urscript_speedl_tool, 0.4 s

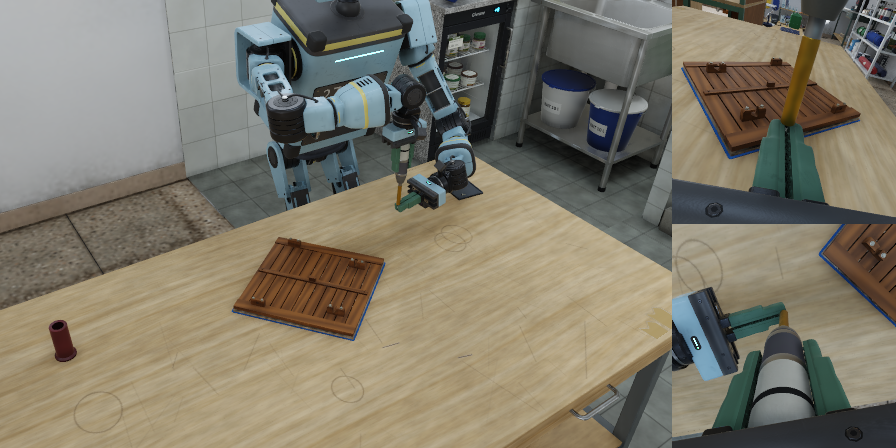R 196 882 1550, 0 100 -1, -82 0 -57, 31. L 205 1017 1554, -79 16 -59, -59 0 80, 2. Base. Camera 1143, 1 57 82, 100 -3 0

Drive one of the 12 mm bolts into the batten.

speedl(in_tool([-0.002, 0.002, -0.008, 0.00, 0.00, 0.00]), a=5) # right
rq_move(252) # right
speedl(in_tool([0.000, 0.000, 0.000, 0.00, 0.00, 0.00]), a=5) # left
rq_move(255) # left
set_base([0.000, 0.000, 0.000])
